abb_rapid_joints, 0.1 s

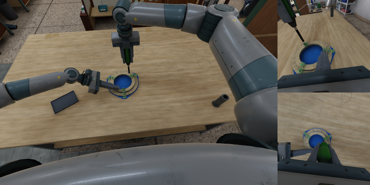R joints 85 15 -89 88 -96 89 -107, 633 -2 179, 3 0 -100, 0 -100 0, 34. L joints 58 48 -89 100 -62 34 -70, 538 84 47, 0 -81 -58, -100 0 0, 0. Torso joints 730. Camera 124 -6 678, 50 -6 -86, -11 -99 0
T_ROB_R: MoveAbsJ [84.9,14.6,-89.4,87.6,-96.5,88.6,-107.2], vmax, fine, tool0;
T_ROB_R: g_MoveTo 33.7;
T_ROB_L: MoveAbsJ [58.0,48.1,-89.3,99.9,-62.3,34.3,-69.7], vmax, fine, tool0;
T_ROB_L: g_MoveTo 0.0;
Set_torso [730.1];

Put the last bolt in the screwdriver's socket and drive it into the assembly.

T_ROB_R: MoveAbsJ [83.8,15.0,-90.0,86.9,-97.7,87.4,-108.1], vmax, fine, tool0;
T_ROB_R: g_MoveTo 23.6;
T_ROB_L: MoveAbsJ [58.2,48.2,-89.6,100.0,-62.1,34.1,-69.8], vmax, fine, tool0;
T_ROB_L: g_MoveTo 0.2;
